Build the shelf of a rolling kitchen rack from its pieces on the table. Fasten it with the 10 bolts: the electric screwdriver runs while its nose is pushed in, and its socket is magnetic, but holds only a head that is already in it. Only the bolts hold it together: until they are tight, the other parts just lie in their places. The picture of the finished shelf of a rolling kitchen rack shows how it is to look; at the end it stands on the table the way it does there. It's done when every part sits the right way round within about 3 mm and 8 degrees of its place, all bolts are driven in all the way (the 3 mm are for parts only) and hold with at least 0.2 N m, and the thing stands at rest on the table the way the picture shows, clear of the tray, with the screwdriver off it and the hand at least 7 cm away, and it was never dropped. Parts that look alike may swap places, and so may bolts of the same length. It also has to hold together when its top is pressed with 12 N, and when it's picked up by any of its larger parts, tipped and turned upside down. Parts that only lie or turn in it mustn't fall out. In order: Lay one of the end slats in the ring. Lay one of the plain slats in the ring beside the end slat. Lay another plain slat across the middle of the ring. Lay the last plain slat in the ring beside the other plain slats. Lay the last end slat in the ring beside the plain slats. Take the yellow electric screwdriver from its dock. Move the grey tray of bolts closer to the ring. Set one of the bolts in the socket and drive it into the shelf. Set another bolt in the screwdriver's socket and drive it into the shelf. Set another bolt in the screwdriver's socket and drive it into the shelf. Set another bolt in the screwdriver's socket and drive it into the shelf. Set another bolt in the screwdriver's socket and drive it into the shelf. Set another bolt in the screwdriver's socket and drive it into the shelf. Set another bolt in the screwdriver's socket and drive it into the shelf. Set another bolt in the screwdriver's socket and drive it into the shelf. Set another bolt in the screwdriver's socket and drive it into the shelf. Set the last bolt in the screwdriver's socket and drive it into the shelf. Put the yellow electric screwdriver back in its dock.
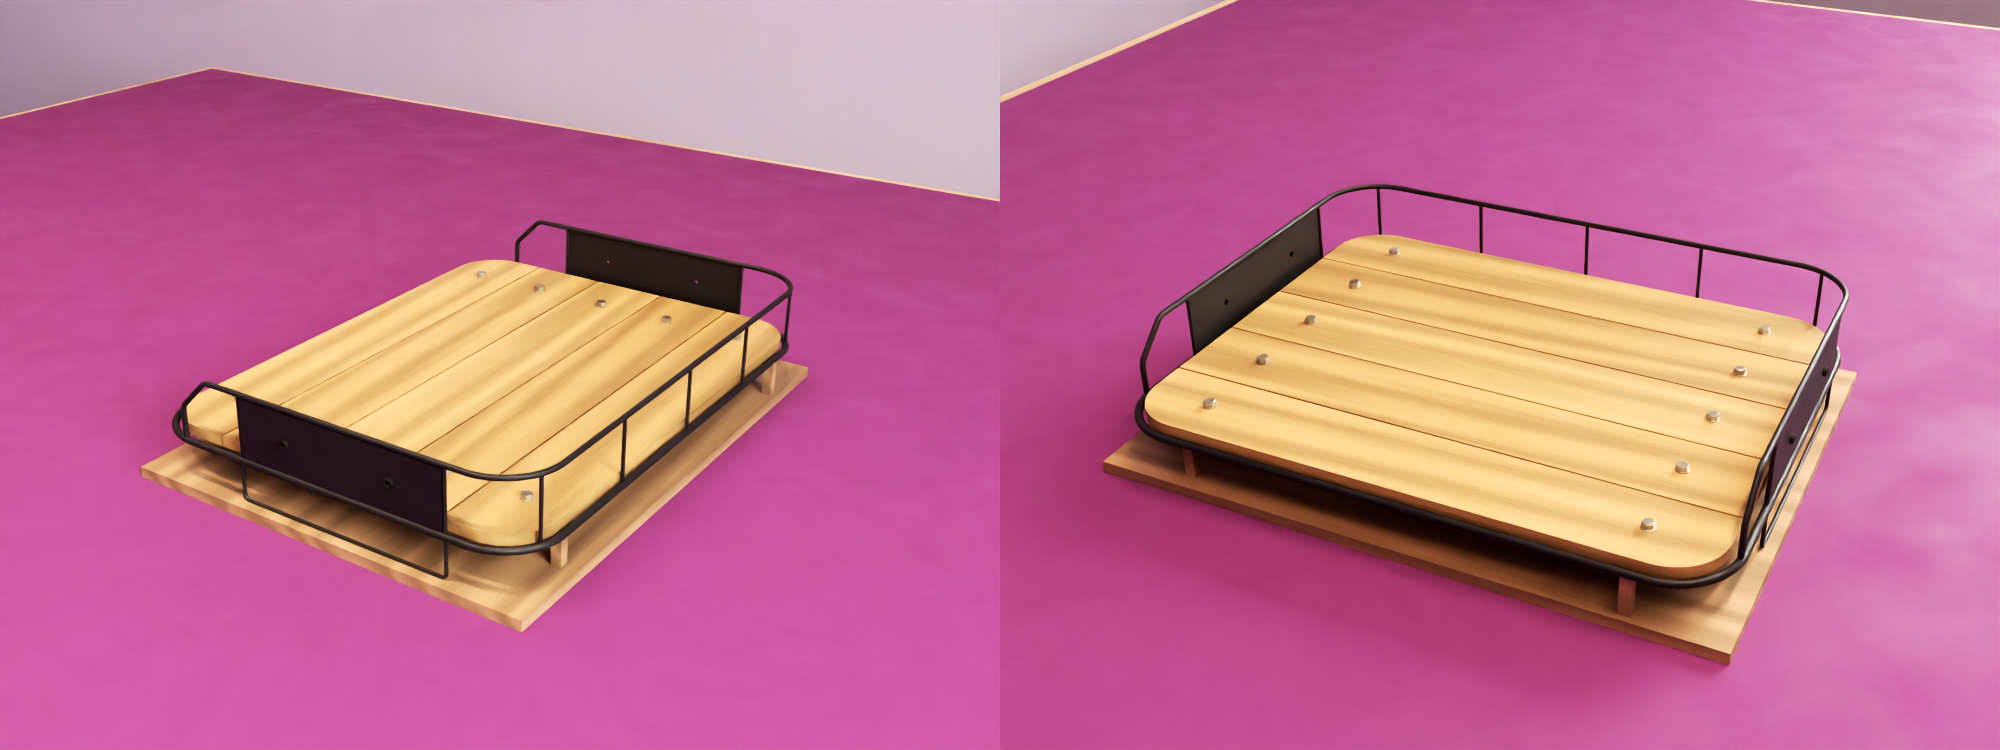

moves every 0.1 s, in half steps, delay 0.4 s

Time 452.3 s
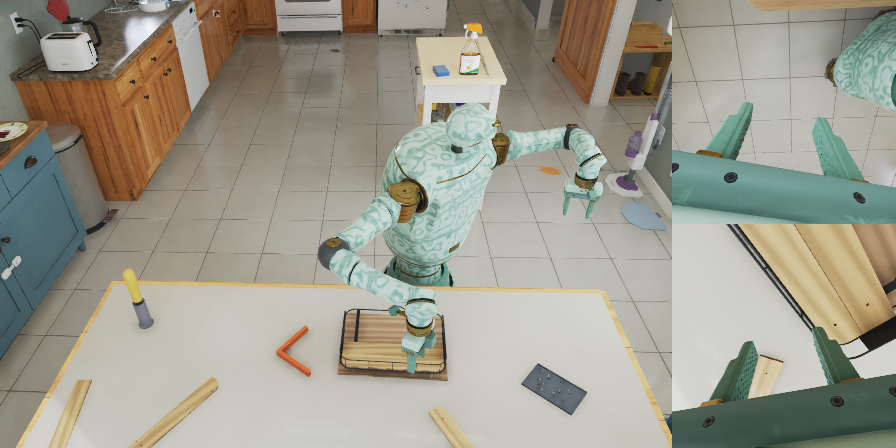C537 R551805482499600497555503584057e495749532 L700791623497600502405497530062e710749694

R533530433500532500500
R525546454498522502500
R515554473498514502500
R505546486
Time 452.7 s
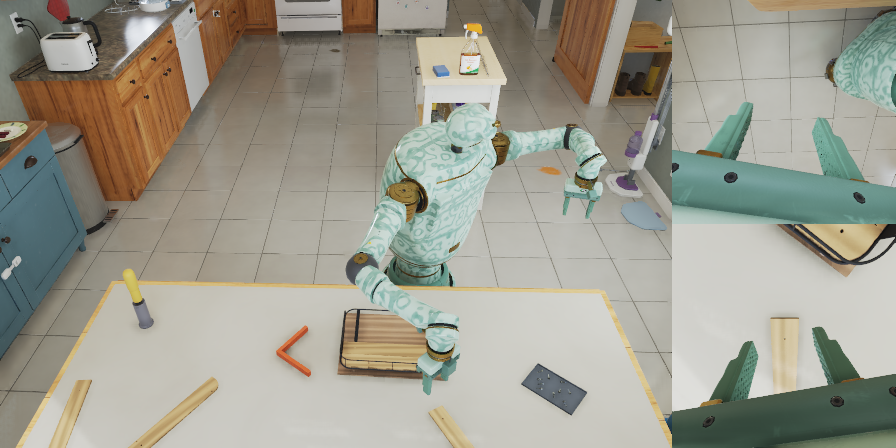C537 R562805463500600502579499561057e515754520 L700791623497600502405497530062e710749694

R501532494
R498516498
R498506500498500500500
hold
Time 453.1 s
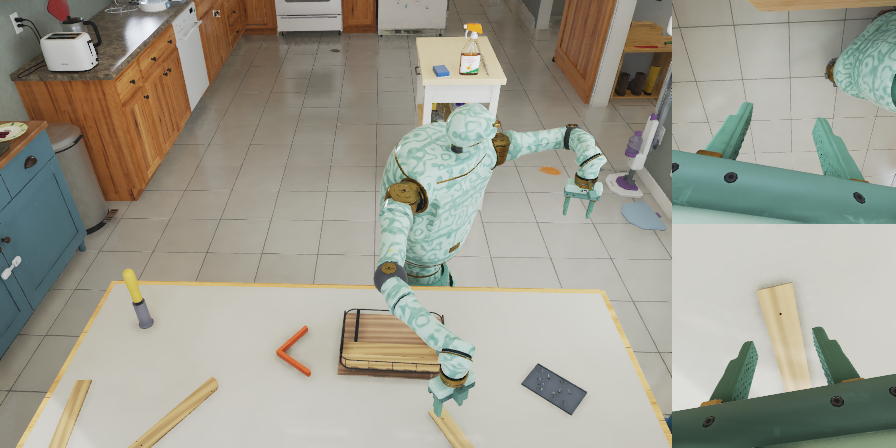C537 R568814452500600504589498546057e532758516 L700791623497600502405497530062e710749694

hold
hold
hold
hold
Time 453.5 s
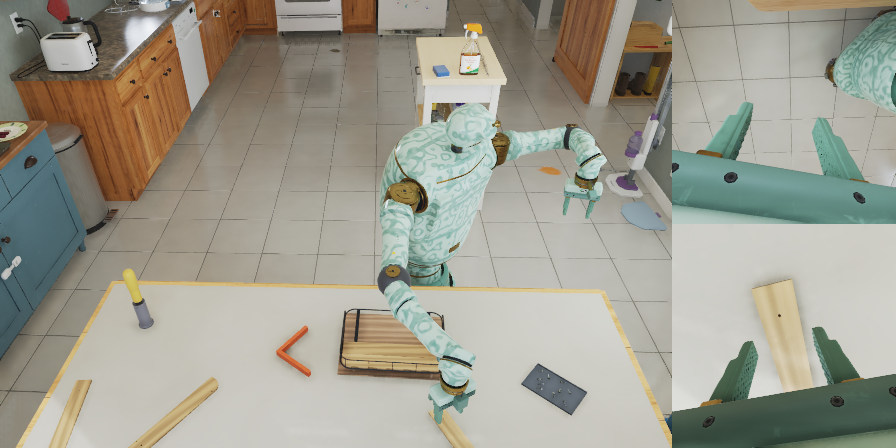C537 R568819452500600503589499545057e533760516 L700791623497600502405497530062e710749694

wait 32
R500506500
R500518500
R500532500
R498542500
R498536502e502510500
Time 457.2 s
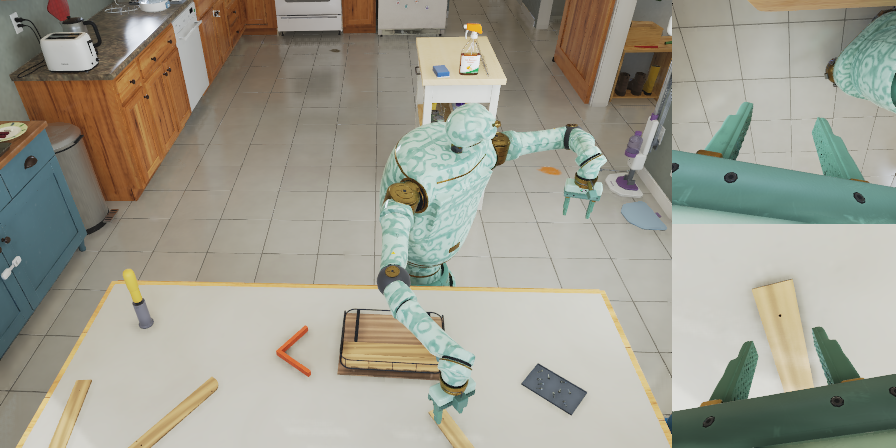C537 R568819452500600502589499545057e533760516 L700791623497600502405497530062e710749694

R498522502
R498508500
hold
hold
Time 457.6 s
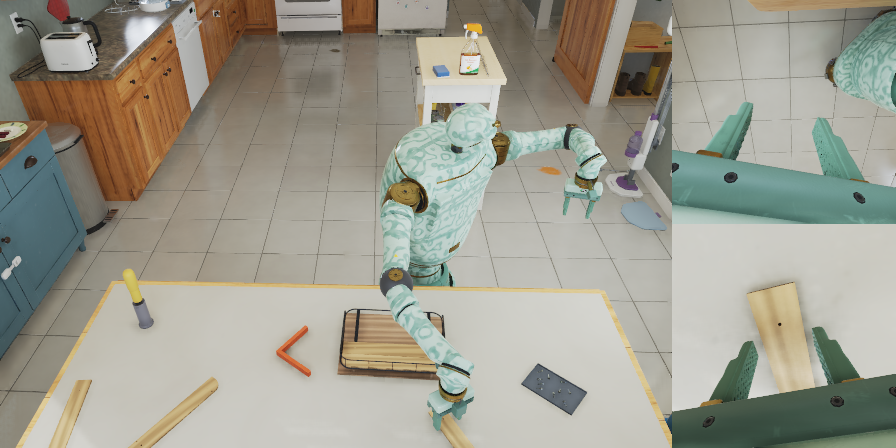C537 R568827452500600503589499545057e535763516 L700791623497600502405497530062e710749694

R500500502500500500495
hold
hold
hold
hold
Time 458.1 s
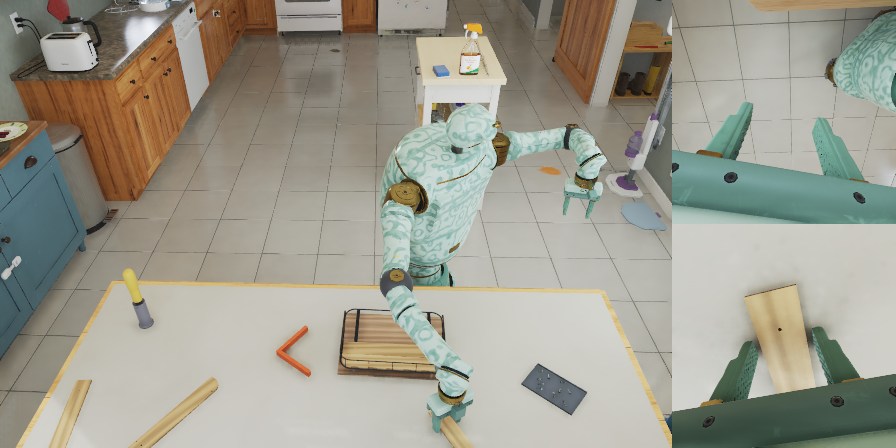C537 R568829452500600502589499545057e535763516 L700791623497600502405497530062e710749693

R500498500500500500495
hold
R500498500500500500495
hold
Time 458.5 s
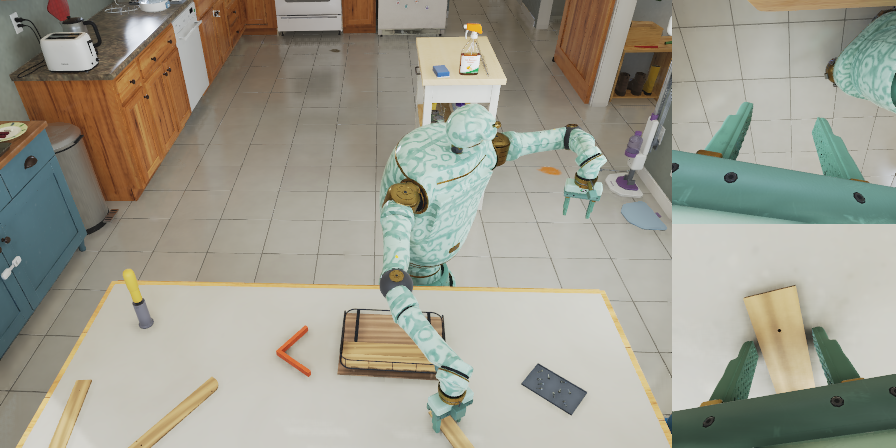C537 R568829452500600502589499545053e535763516 L700791623497600502405497530062e710749693

R500498502500500500495
hold
hold
hold
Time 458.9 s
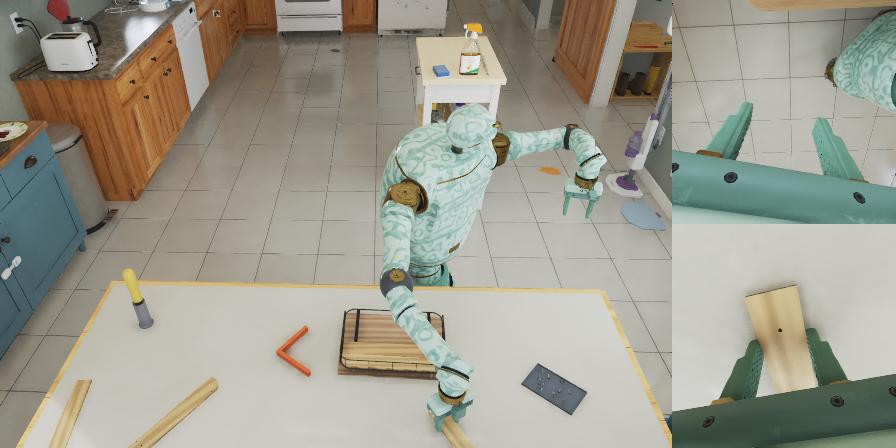C537 R568829452500600502589499545044e535763516 L700791623497600502405497530062e710749693

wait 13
R500494500
R500482500
R500464500
R498442500
R493424505500498500500
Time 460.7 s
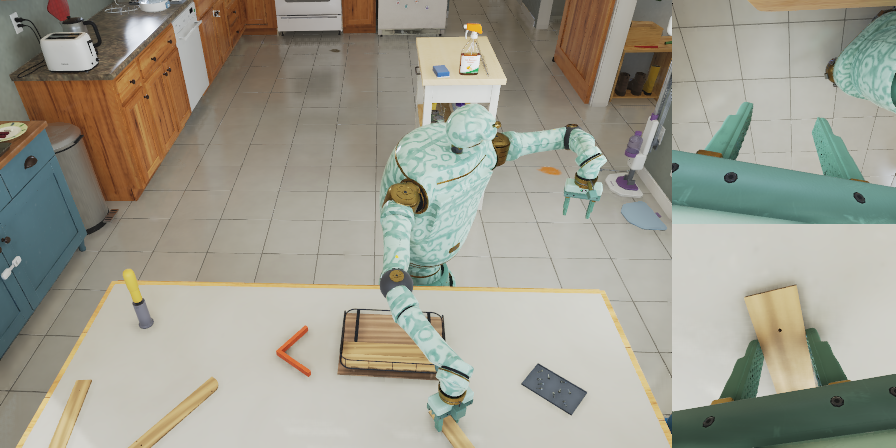C537 R568829452500600503589499545044e535763516 L700791623497600502405497530062e710749693

R486416521500492500500
R472424537498484500500
R452450558498476500500
R441474572500472500500
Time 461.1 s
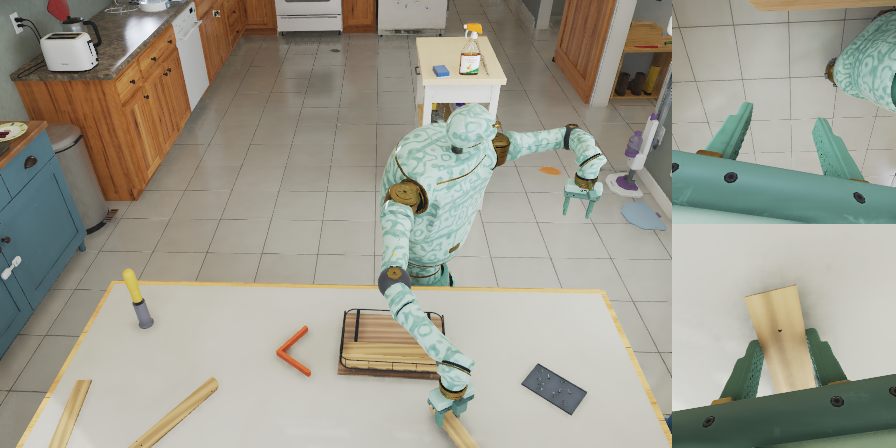C537 R568821451500600502589499545044e533760516 L700791623497600502405497530062e710749693

R442490579500470502500
R444498579498468502500
R442498581500468502500
R438498582500468502500
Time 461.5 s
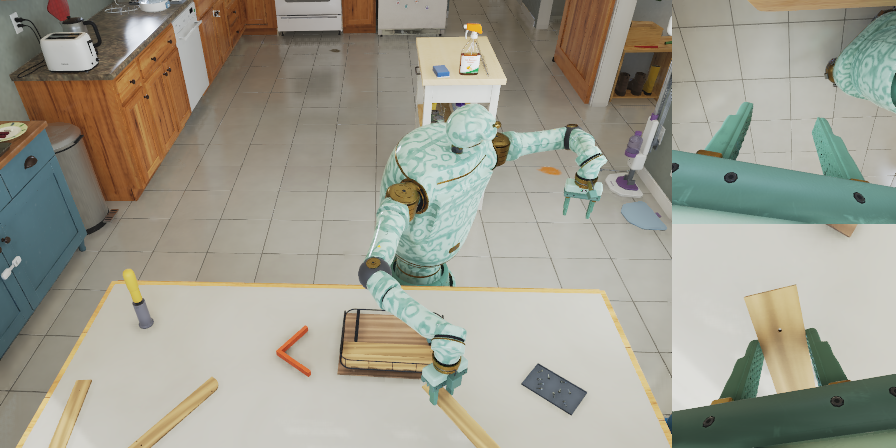C537 R562806459499600500583501555044e517754519 L700791623497600502405497530062e710749693

R438500582498468502500
R440500580498468502500
R442496579500468502500e440478574
R440494578500468502500
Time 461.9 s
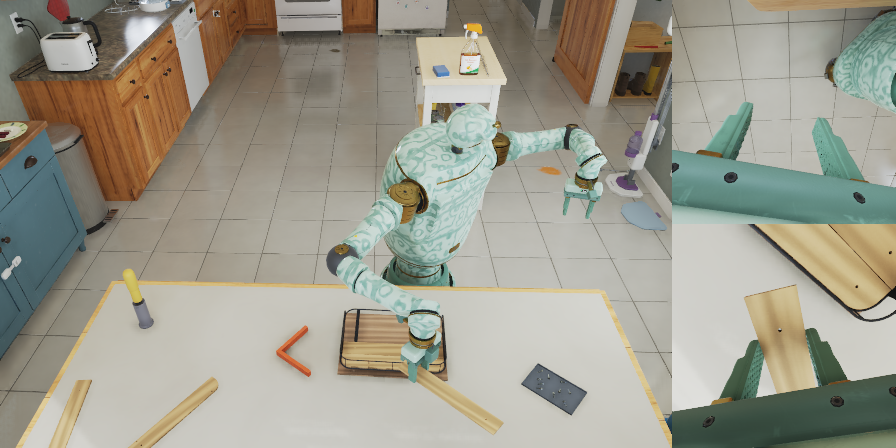C537 R549805477498600497568503573044e496750531 L700791623497600502405497530062e710749693

R438498576498470502500
R438502576498470504500e455484592
R440502576500468504500
R442502575500470504500e466496599
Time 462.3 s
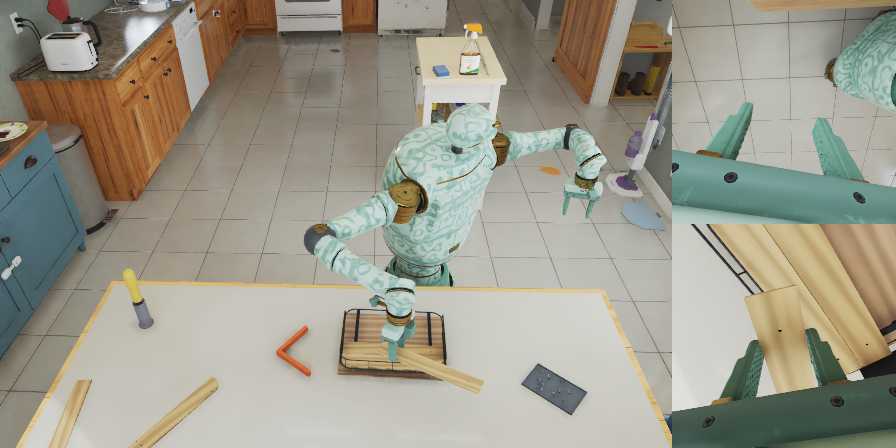C537 R535804495497600494548506587044e481744547 L700791623497600502405497530062e710749693

R447506569498472502500
R456510554498478502500
R475516530500488502500
R493518511
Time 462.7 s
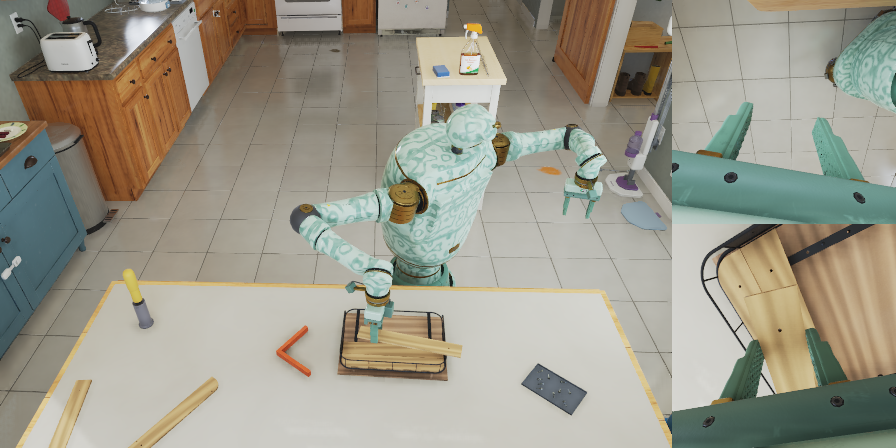C537 R521804512497600491526509596044e471741567 L700791623497600502405497530062e710750693

Re500510502
hold
hold
hold
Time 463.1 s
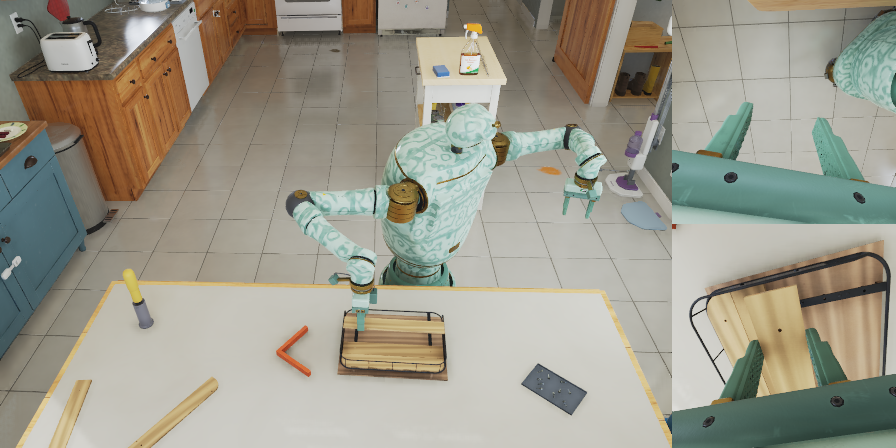C537 R512807524497599489510511599044e467741583 L700791623497600502405497530062e710749693

R498500500500498500500
hold
hold
hold
